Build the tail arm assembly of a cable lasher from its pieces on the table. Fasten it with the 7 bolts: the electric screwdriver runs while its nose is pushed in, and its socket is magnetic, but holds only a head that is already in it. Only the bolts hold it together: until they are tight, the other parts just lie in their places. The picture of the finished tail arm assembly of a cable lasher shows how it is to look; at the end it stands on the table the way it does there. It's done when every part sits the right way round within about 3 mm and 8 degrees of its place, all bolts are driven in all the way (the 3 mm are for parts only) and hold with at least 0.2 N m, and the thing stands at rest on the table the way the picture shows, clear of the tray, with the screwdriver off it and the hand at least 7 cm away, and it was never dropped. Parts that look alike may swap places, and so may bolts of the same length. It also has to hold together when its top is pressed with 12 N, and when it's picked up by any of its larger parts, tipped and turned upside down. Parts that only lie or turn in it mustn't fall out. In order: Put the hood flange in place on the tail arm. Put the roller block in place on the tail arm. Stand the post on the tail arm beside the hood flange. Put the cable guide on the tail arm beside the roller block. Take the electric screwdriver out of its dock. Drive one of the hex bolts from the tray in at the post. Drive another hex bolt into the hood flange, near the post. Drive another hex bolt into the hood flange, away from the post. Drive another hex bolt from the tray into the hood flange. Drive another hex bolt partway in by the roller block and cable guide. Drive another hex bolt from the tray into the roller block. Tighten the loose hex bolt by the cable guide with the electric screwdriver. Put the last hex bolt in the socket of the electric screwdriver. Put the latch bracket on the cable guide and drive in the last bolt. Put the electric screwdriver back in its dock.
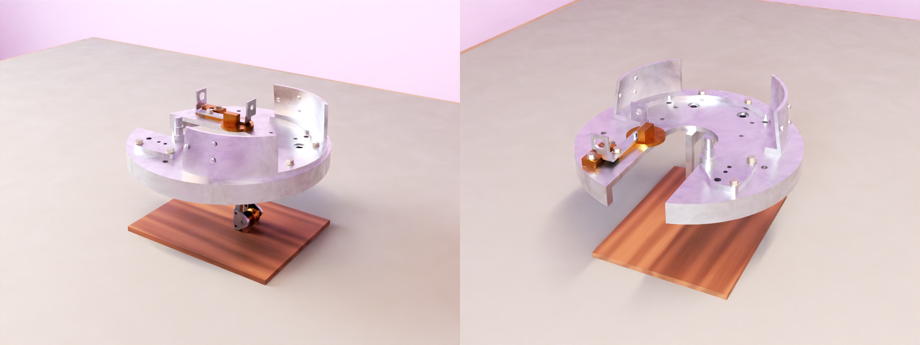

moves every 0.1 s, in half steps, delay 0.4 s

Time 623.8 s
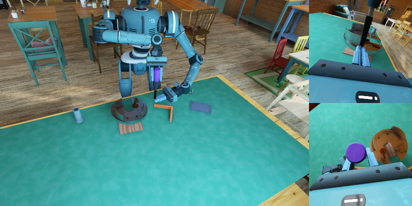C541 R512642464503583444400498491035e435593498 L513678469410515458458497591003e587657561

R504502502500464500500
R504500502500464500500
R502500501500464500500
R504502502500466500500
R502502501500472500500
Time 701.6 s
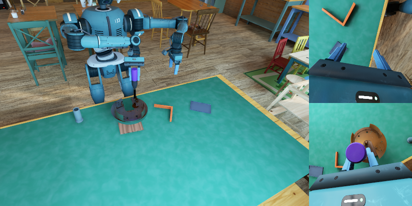C541 R480648470503582443400498492035e409594475 L539653518498600501468499595082e554603592

R500506500
hold
R500504500
hold
R500504500
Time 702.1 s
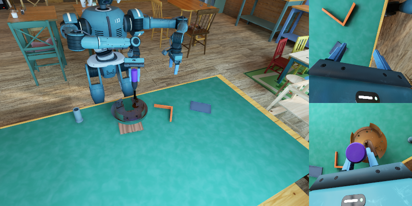C541 R480650470503582443400498492035e409595475 L539653518498600501468499595082e554603592

hold
hold
hold
hold
hold
R500502500
hold
hold
R500502500
hold
R500500500
hold
hold
R500502500
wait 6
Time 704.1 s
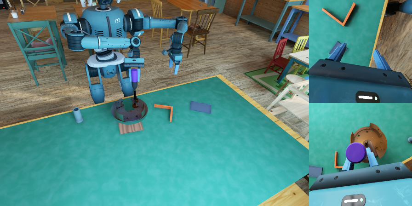C541 R480650470503582443400498492035e410595475 L539652518498600500468499595082e554603592

Re504462509
hold
R500500500
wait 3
R500500500
R500498500
hold
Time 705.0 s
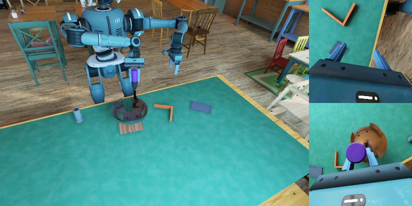C541 R480650471503582443400498492035e410590476 L539653518498600501468499595082e554602592

R502498501
R501498503
hold
R497498501
hold
R498500499
R499500497
R502500496
hold
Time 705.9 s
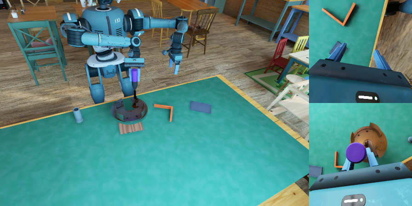C541 R480650471503582443400498492035e410590476 L539653518498600501468499595082e554602592

R504500502
R502498505
R500498504
R498500504500500500500
R497500501
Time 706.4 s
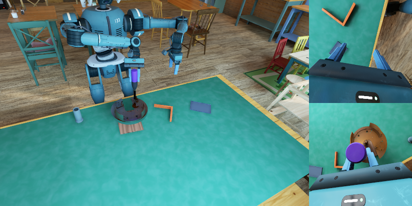C541 R480650470503582443400498492035e410590476 L539653518498600501468499595082e554602592

hold
R500502500
hold
R500500500
hold
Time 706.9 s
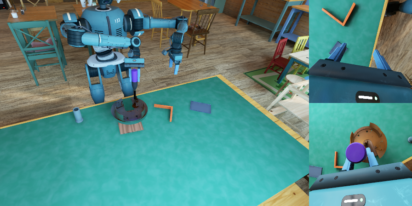C541 R480650471503582443400498492035e410590476 L539653518498600501468499595082e554602592

hold
hold
Re502486505
hold
hold
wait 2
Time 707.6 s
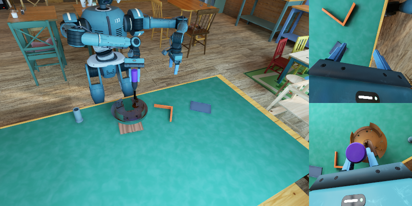C541 R480650471503582443400498492035e410590476 L539653518498600501468499595082e554602592

hold
hold
R500502500
hold
R500500500
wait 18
R501500498
hold
hold
R502500501
hold
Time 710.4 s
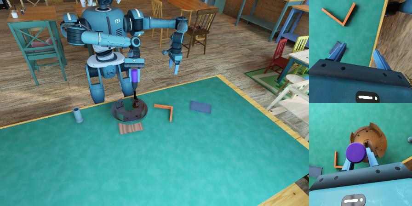C541 R480650471503582443400497492035e410588477 L539652518498600501468499595082e554603592

R499500502
hold
R498500499
R499498497
R501500498
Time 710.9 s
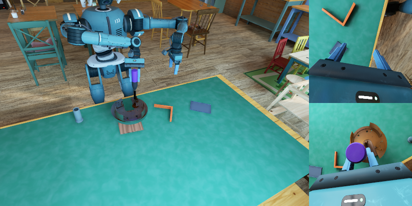C541 R480650471502582443400497492035e411588477 L539652518498600501468499595082e554603592

hold
R502500501
R502498501
R501500503
hold
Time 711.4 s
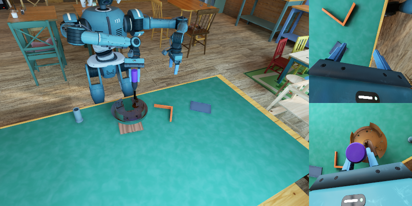C541 R480650470503582443400497492035e410588476 L539653518498600501468499595082e554603592

R499498502
hold
R500500500
R500500500
hold
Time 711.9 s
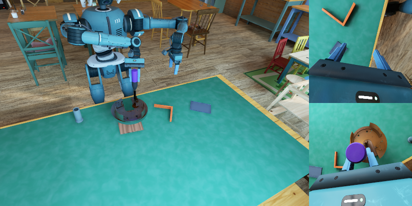C541 R480650471502582443400497492035e411588477 L539652518498600501468499595082e554603592

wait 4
Re501488503
hold
R500500500
hold
hold
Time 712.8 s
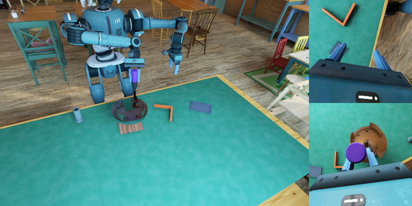C541 R480650471502582443400497492035e410588477 L539652518498600501468499595082e554603592

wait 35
R501500498
hold
hold
hold
R502498501
R499500502
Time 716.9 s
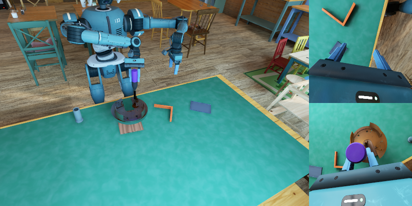C541 R480650470502582443400497492035e411587477 L539652518498600500468499595082e554603592

hold
R498500499
R499498497
R499500497
R501500498
R504498500
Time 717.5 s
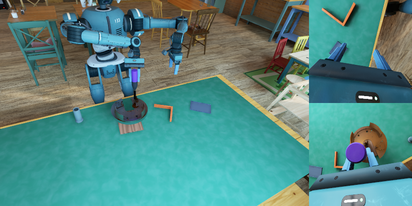C541 R480650471503582443400497492035e411587477 L539652518498600500468499595082e554603592

R504498502
R501500503
R498500504
R498500504
R499500502
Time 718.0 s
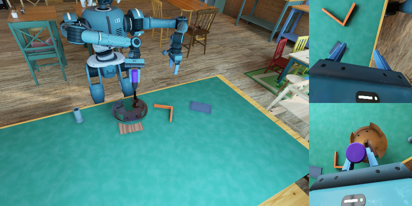C541 R481651470502582443400497492035e411587477 L539653518498600501468499595082e554603592

R500502500
hold
R500500500
R500500500
hold
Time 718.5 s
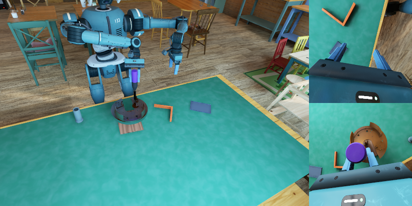C541 R480651471502582443400497492035e411587477 L539653518498600501468499595082e554603592

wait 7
R500498500
hold
R500500500
R498504499
R497506501
R497508501
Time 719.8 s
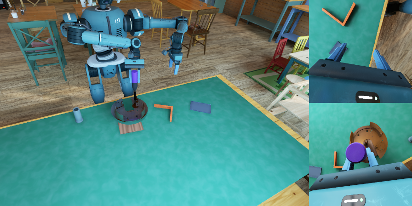C541 R480652470502582443400497492035e411587477 L539653518498600501468499595082e554603592

R500510500
hold
hold
R498508499
hold
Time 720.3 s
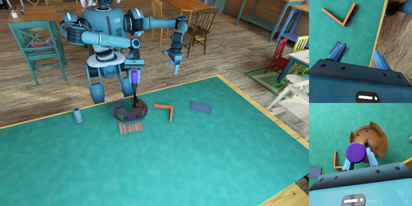C541 R480652470503582443400498492035e411588477 L539652518498600500468499595082e554603592

hold
hold
hold
hold
hold
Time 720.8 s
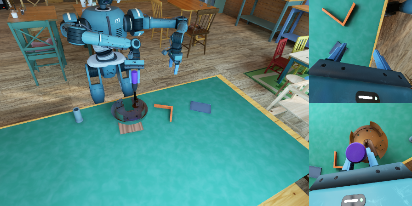C541 R480653470503582443400498492035e411588477 L539652518498600500468499595082e554603592

hold
R500508500
hold
hold
R498508499
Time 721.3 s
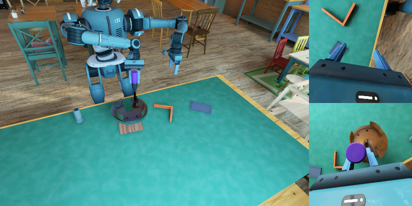C541 R480653470503582443400498492035e411588477 L539652518498600500468499595082e554603592

hold
hold
hold
hold
R498510499
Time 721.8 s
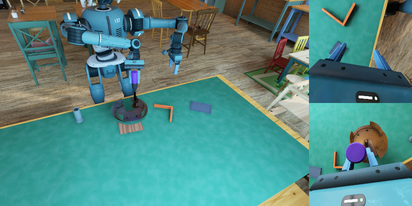C541 R480653471503582443400498492035e411588477 L539652518498600500468499595082e554603592

hold
R498508499
hold
hold
R500510500
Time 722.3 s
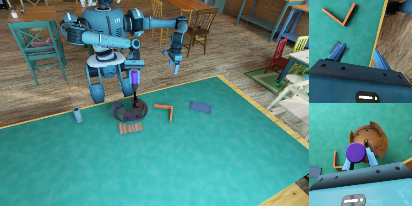C541 R480653471503582443400498492035e411588477 L539652518498600500468499595082e554603592

hold
hold
R498508499
hold
hold
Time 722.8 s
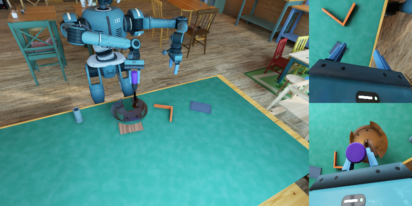C541 R480653471503582443400498492035e411588477 L539652518498600500468499595082e554603592

hold
hold
hold
hold
hold
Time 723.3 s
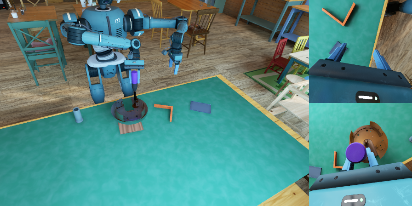C541 R480653471503582443400498492035e411588477 L539652518498600500468499595082e554603592

hold
R500510500
hold
hold
hold
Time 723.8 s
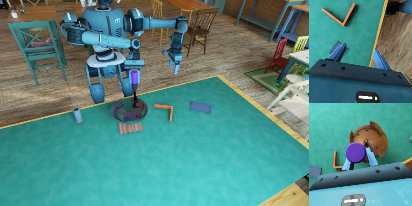C541 R480653471503582443400498492035e411588477 L539652518498600500468499595082e554603592

hold
R498508499
hold
hold
hold
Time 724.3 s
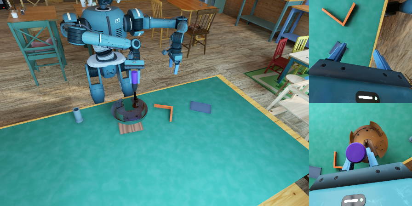C541 R480653471503582443400498492035e411588477 L539652518498600500468499595082e554603592

hold
hold
R498510499
hold
hold
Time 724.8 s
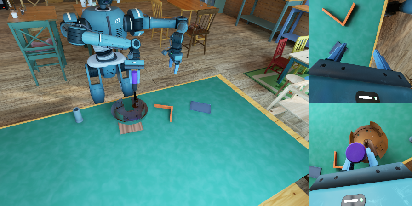C541 R480653471503582443400498492035e411588477 L539652518498600500468499595082e554603592

hold
hold
hold
hold
hold
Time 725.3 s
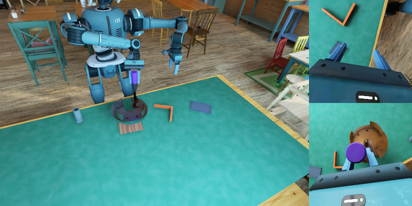C541 R480653471503582443400498492035e411588477 L539652518498600500468499595082e554603592

hold
hold
hold
hold
hold
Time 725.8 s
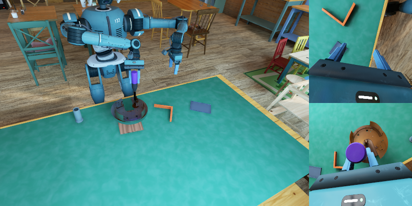C541 R480653471503582443400498492035e411588477 L539652518498600500468499595082e554603592

hold
hold
hold
hold
hold
